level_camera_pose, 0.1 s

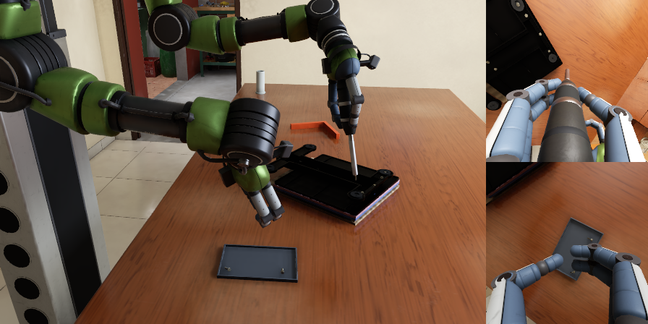R 29 400 631, 24 94 24, 45 11 -89, 10, tips 0 -14 129, 12 13 130, -12 13 131. L 215 284 800, 12 94 -31, 19 -33 -93, 19, tips 0 21 145, 12 -16 146, -12 -15 145. Base. Camera 511, -1 42 91, 100 2 0
R507600408524594524545511411010t500500500i500500500m500500500 L554571450512594469519467407019t500500500i500500500m500500500 B500500500

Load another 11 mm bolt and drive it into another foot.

R500603405505600505535503406010 L560572449502600492516492402004t500468484i500526488m500522489
